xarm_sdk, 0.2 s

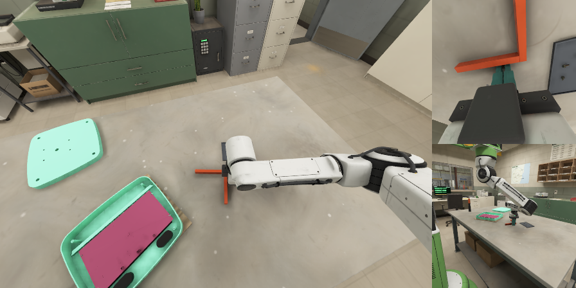R 681 38 772, 0 0 -100, 93 -37 0, 6. Base. Head -20 56. Camera 509 171 1345, 52 -19 -83, -34 -94 0
arm.set_servo_cartesian([681.1, 38.4, 772.1, -179.8, 0.0, 68.5])
arm.set_gripper_position(55)
base.move(0.0, 0.0, 0.0)
head.move(-19.9, 56.1)

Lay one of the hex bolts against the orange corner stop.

arm.set_servo_cartesian([680.6, 38.5, 771.7, -179.7, 0.0, 68.5])
arm.set_gripper_position(193)
